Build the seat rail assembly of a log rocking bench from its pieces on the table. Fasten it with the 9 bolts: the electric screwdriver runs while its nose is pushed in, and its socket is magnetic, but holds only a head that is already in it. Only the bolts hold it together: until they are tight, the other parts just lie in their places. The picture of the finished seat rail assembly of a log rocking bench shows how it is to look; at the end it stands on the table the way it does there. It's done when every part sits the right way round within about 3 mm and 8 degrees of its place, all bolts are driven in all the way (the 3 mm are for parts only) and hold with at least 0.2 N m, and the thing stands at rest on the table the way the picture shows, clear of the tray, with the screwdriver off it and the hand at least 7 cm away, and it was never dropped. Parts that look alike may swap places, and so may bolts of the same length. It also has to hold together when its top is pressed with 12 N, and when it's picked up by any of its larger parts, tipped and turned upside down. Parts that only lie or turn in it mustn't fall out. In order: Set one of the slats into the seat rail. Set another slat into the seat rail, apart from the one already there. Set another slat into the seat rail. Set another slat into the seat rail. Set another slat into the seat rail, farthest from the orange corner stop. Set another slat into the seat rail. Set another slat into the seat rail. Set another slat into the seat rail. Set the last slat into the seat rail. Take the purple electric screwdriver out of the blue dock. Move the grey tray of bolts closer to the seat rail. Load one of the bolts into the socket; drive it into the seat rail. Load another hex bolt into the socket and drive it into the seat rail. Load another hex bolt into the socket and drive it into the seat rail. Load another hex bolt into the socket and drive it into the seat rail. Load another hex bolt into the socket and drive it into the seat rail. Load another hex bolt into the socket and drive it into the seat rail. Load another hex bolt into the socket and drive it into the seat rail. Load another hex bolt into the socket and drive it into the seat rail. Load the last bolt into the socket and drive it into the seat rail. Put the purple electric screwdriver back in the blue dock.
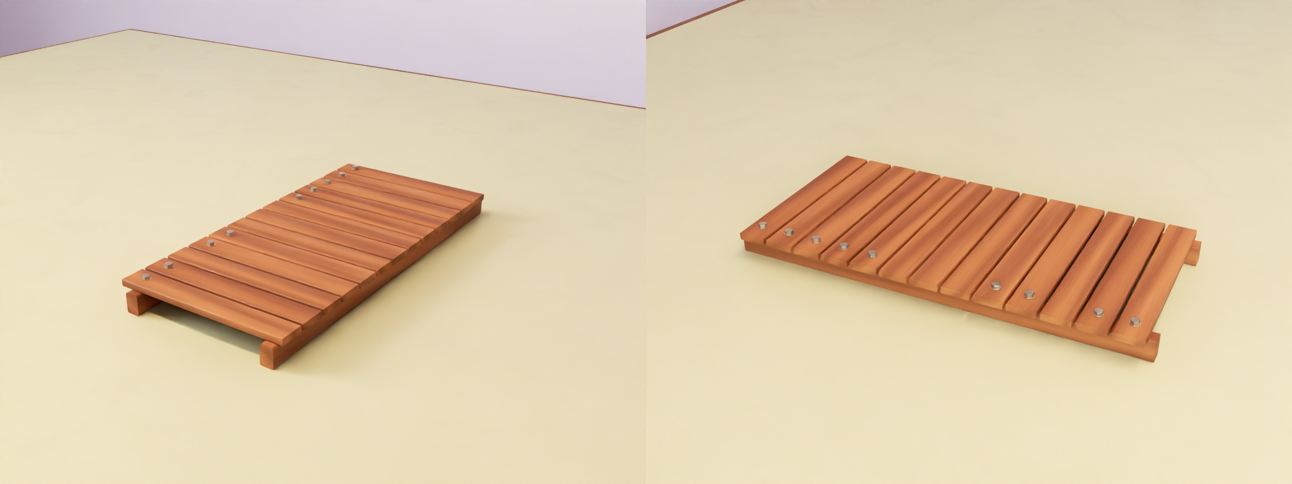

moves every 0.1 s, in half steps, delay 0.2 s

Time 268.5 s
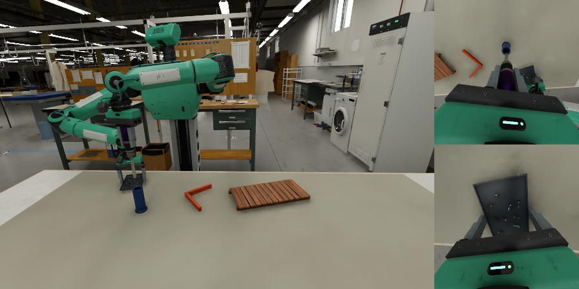C520 R393626480500600500401500483096e306553509 L420561426500600500406500534029e505499466

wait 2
R500494500
R500498500
R502498501
R502498504
R502498504
R501498503
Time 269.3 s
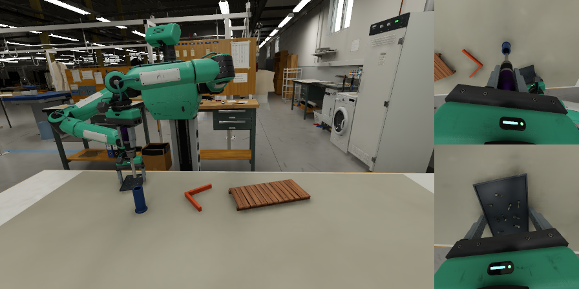C520 R393627480500600500401500483096e307554509 L420561426500600500406500534029e505499466

R502498501
R501492503
hold
R502492501
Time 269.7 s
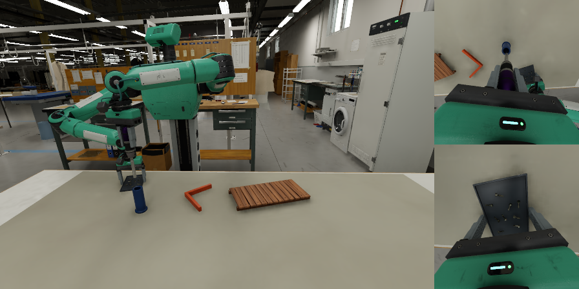C520 R393628480500600500401500483096e306554510 L420561426500600500406500535029e505499466

hold
hold
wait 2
R502498501500500500514
hold
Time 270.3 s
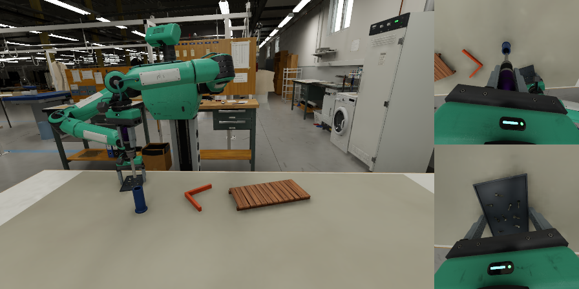C520 R393628480500600500401500483096e307554510 L420561426500600500406500535029e505499466

hold
R501498503
hold
R501498503
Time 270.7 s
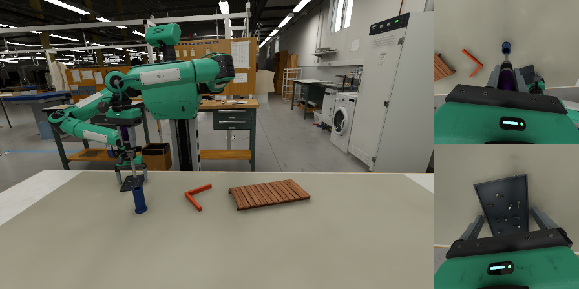C520 R393628480500600500401500483110e307554509 L420561426500600500406500534029e505499466

hold
R501492503
R501486503
R502472501
R502458501
R502442501
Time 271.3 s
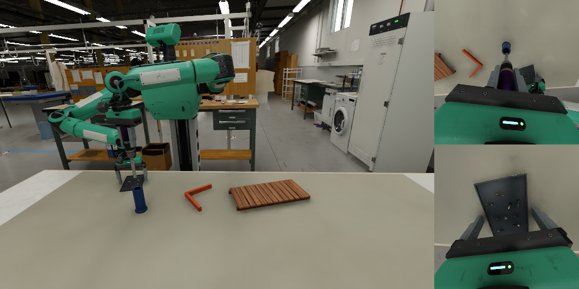C520 R393626480500600500401500483110e306553509 L420561426500600500406500535029e505499466

R501434503
R501438503
R501446503
R502460501
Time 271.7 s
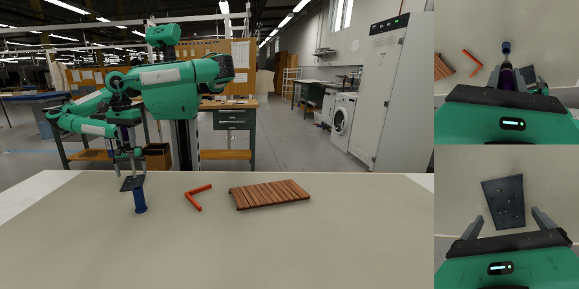C520 R393614480500600500401500483110e305548508 L420561426500600500406500535029e505499466

R500472500
R501486503
hold
hold
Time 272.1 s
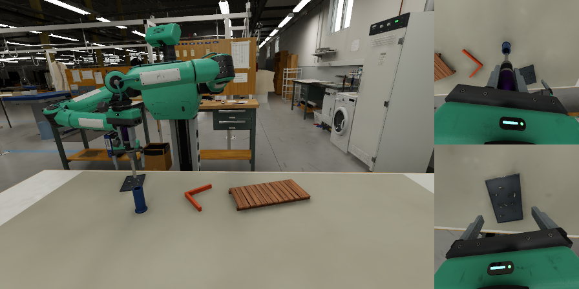C520 R393606480500600500401500483110e304545508 L420561426500600500406500534029e505499466

R502498501
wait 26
B500501500
B500506499
B499515498
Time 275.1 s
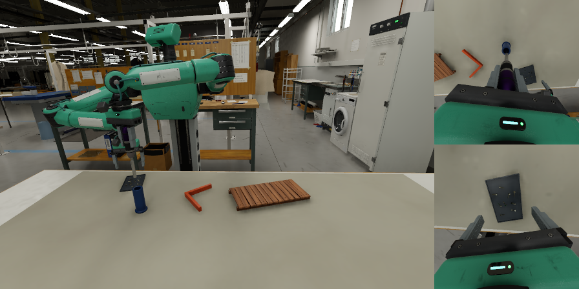C520 R393606480500600500401500483110e304545508 L420561426500600500406500534029e505499466

B499525496
B498534495
B498543494
B497551492
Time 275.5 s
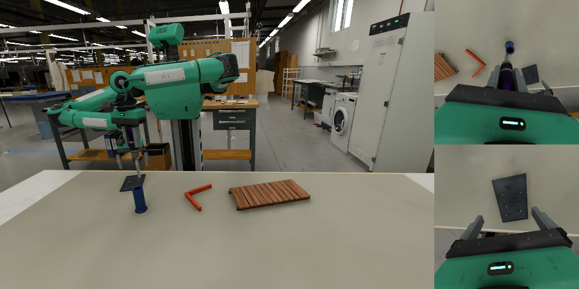C520 R401606480500600500401500484110e313545508 L428561425500600500406500535029e514499465

B497558491
B497563491
B497567490
B497570489
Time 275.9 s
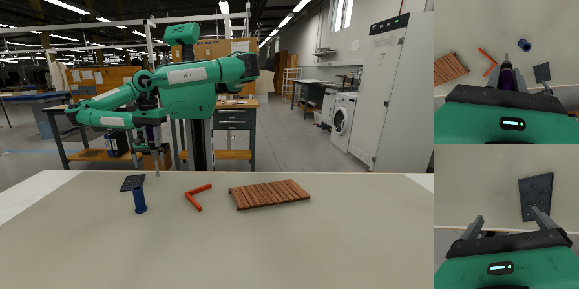C520 R422606480500600500401500487110e335545510 L448561425500600500407500538029e534499462

B497571490
B497569490
B497567490
B497564490
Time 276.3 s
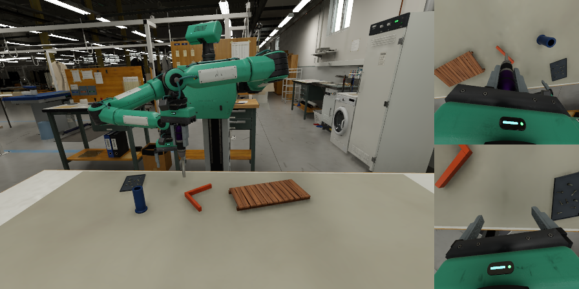C520 R449606479500600500401500490110e362545512 L473561422499600500409500541029e560499457

B498558492
B498552493
B498545493
B498535494
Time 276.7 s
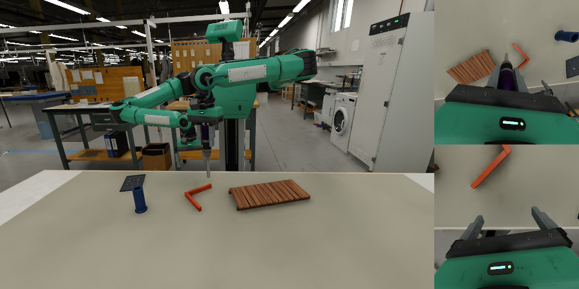C520 R471606477500600500400500492110e386545512 L494561420500600500410500543029e582499452

B499526496
B499516498
R496500502500500500500
hold
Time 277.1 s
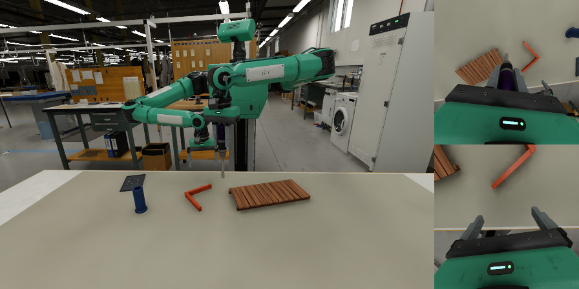C520 R482606476500600500400500493110e396545513 L504561419499600500410499544029e591499450

R498498503
hold
hold
hold
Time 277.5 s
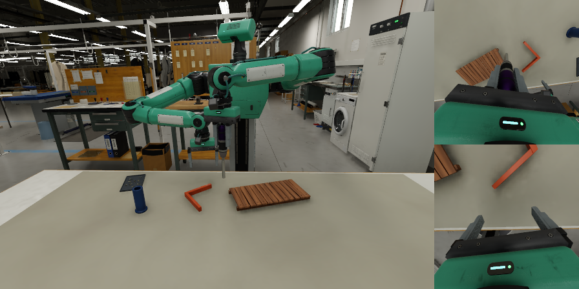C520 R481606476500600500400500493110e396545513 L503561419500600500410500544029e592499450

hold
hold
hold
hold
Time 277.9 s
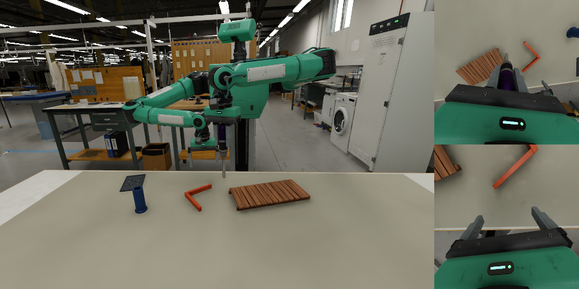C520 R482606476500600500400500493110e397545513 L503561419500600500410500544029e592499450

hold
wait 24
R487498502500496500500
R467498501500490500500
R443498497503482499500
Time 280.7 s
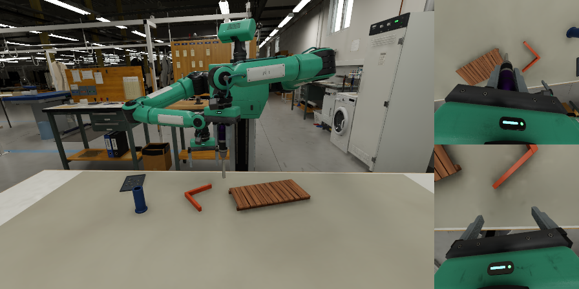C520 R481606476500600500400500492110e396545513 L503561419500600500410500544029e592499450

R424500497503474499460
R411500496503468499460
R403500496503462499460
R400500494504456498460
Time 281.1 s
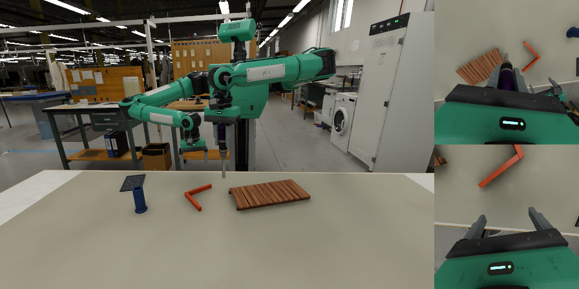C520 R465607475500600502403500475076e387540524 L503561419500600500410500544029e592499450

R400500494502454497460
R400500494501452498462e469470558
R397498495499450497500
R398498493499450497500
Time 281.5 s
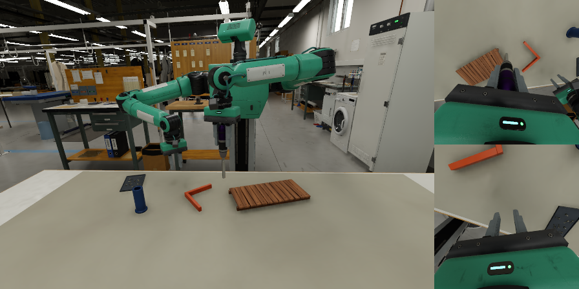C520 R443607474501600504417503445011e379534538 L503561419500600500410500544029e592499450

R398500493498450499500
R399500492496452500500
R399498492496454500500
R400500494497456501500
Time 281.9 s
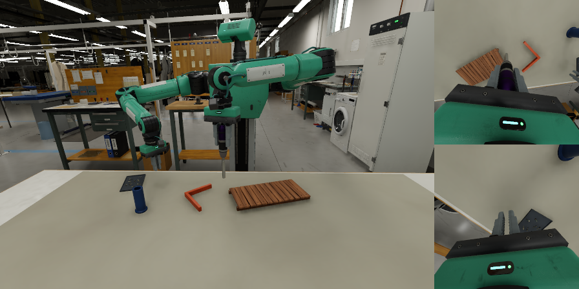C520 R421607472502600503442503419011e375530549 L503561419500600500410500544029e592499450

R400504494496458502500
R412516495496464502500
R426528494496472502500
R455538496497482501500
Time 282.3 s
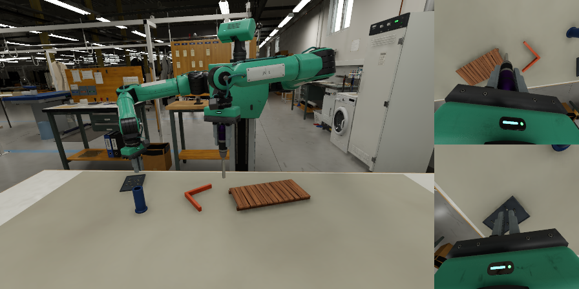C520 R400609470501600501469501405011e373529556 L503561419500600500410500544029e592499450

R481540500499490502500
R499528502e503504488
R503510502499500502500
hold
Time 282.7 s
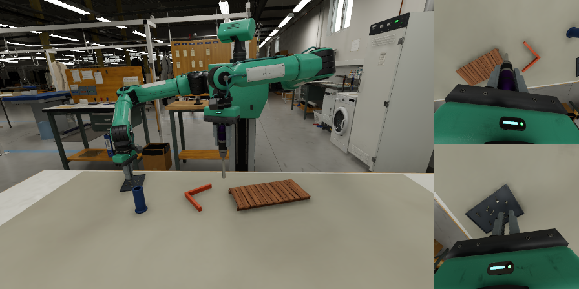C520 R394617470500600500477500403011e374530555 L503561419500600500410500544029e592499450

hold
hold
hold
hold
hold
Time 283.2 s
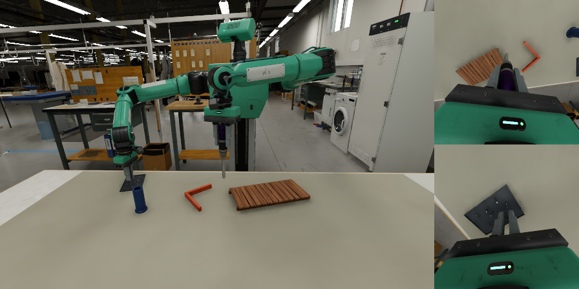C520 R394618470500600500477500403011e374530555 L503561419500600500410500544029e592499450

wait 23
R502500501
R502516501500504500500
R501532498500506500500
R501534498
R502528501499504502500
R502514504
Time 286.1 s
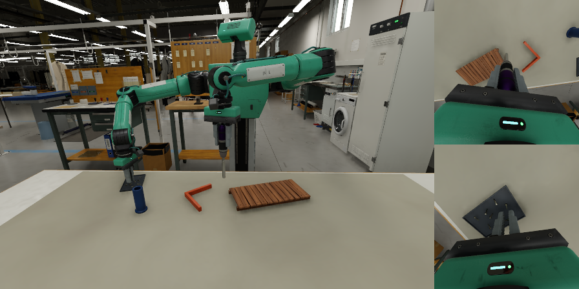C520 R394621470500600500475500403011e374531554 L503561419500600500410500544029e592499450

R503502502
hold
hold
hold
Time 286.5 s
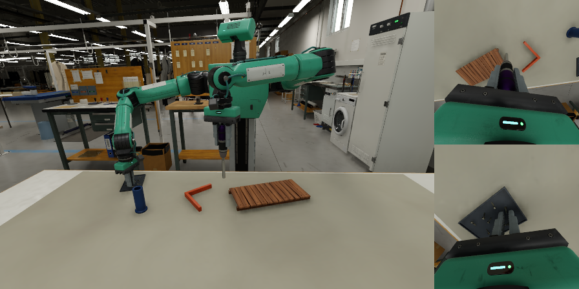C520 R394625470499600500473500404011e374533553 L503561419500600500410500544029e592499450

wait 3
R501502503501498498500
R501504503
R501506503
R503504502
R503502502
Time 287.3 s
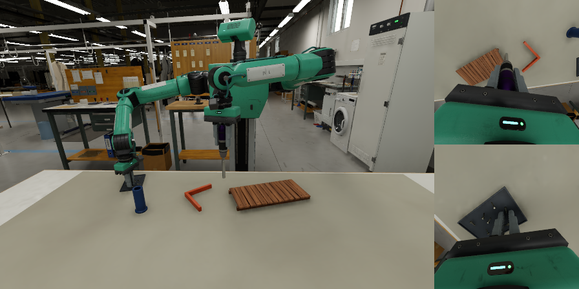C520 R394626470500600500474500403011e375533553 L503561419500600500410500544029e592499450

hold
R501498503498500499497
hold
hold
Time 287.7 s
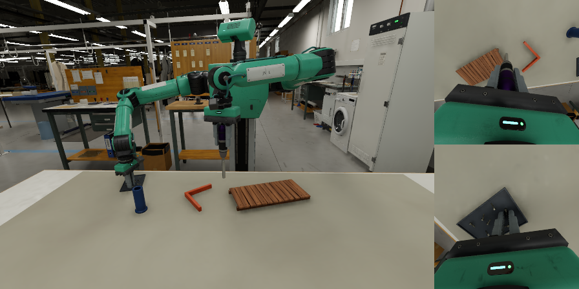C520 R394627470500600500474500403009e375534553 L503561419500600500410500544029e592499450

R504498500
R507498500
R510498499
hold
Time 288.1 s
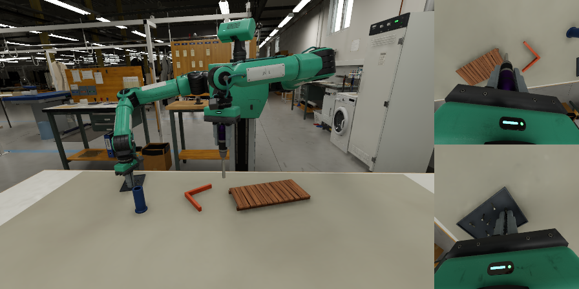C520 R394627470501600500474500403005e375534553 L503561419500600500410500544029e592499450

R504498500
hold
R503500502
R503502502
R502498501
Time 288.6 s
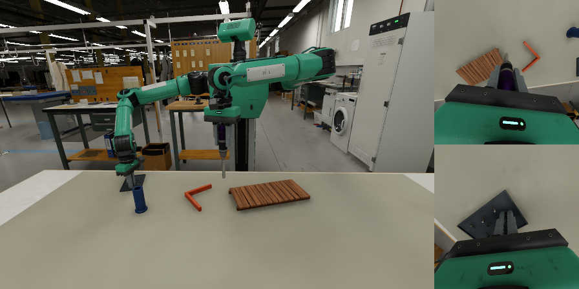C520 R395627469501600500474500403005e375534553 L503561419500600500410500544029e592499450

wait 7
R503498502499500502497
hold
hold
hold
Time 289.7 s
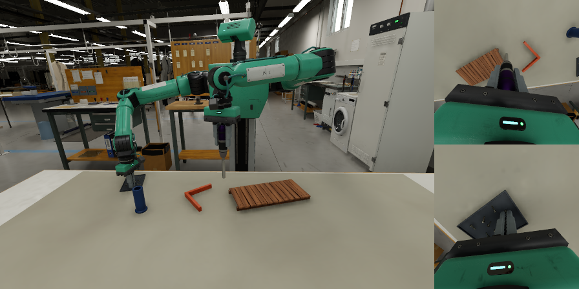C520 R395627469500600499474499403002e375534553 L503561419500600500410500544029e592499450

hold
R502498501500500500504
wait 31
R501494503
R502476501 L507494497
R506454499501500498500 L509490489500498500500
R521438492501498491500 L513484482500496500500
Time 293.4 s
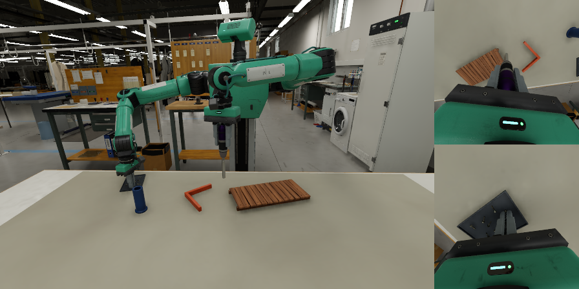C520 R395627469500600500474500403002e375533553 L503561419500600500410500544029e592499450

R539432482501496484500 L517482480500494500500
R564444465500494477500 L520482475500494500500
R586464452501494472500 L521480470500492500500
R599478444498494468500 L521478466500490500500
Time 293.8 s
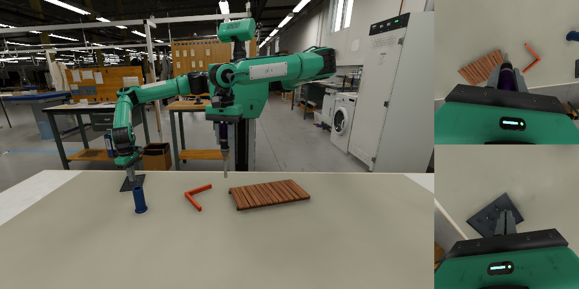C520 R400615467508600500476502403002e375531552 L506558415500600500409500541029e593498450

R601484443498492466500 L523474463498488499500
R602486446494492464500e524524442 L525474464498490499500
R603486444494494461500 L525474464500490500500
R600486445494496461500 L523480467500490500500
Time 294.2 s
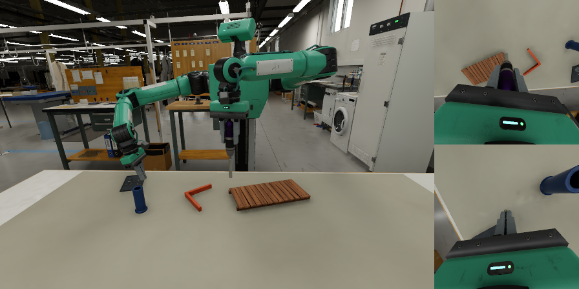C520 R421610454532595501482506402002e379536540 L510554407500600500406500534029e593497450

R600488445494498461500 L521484470498492499500
R599486444491498461500 L518492476498494499500
R600486445489500460500 L515500479
R599484444489502460500 L511510490499498502500
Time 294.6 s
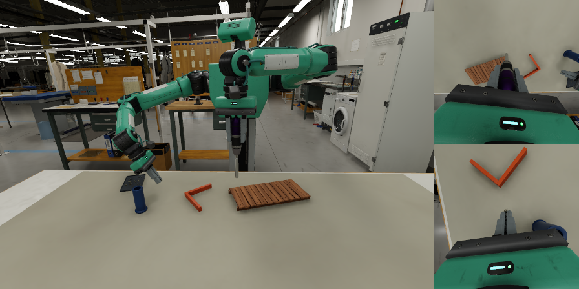C520 R442608442557582498487507401002e385544530 L514551400501600500404501528029e593496450

R597484442491502461500e547546451 L506512499
R597482442490504463500 L503508502e493504500
R597484442490506463500
R595484441489508465500
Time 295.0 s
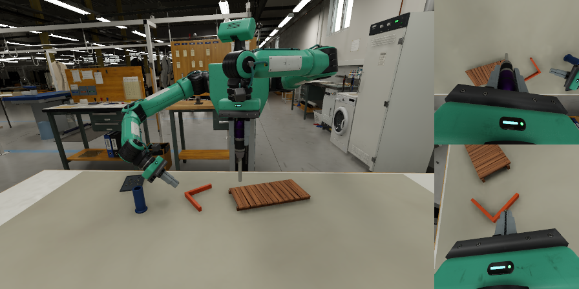C520 R463605430578562493488503401002e394553520 L516553397500600500404500527029e593498450

R595484441490510468500 L502494504500500500500
R597484442492510471500
R595486441494510472500
R594486443493510474500
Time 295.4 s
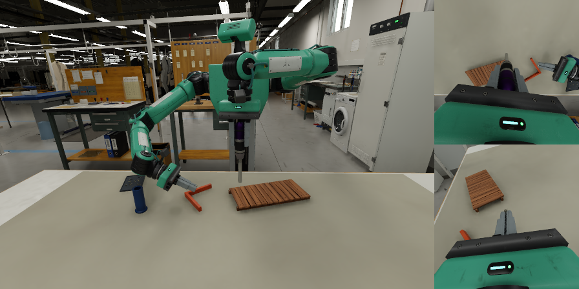C520 R483602417590540484483500401002e407564512 L516553397500600500404501527029e593497450

R595486446493510477500
R592484454495510481500
R584484463497510486500e571514466
R569486472498506492500
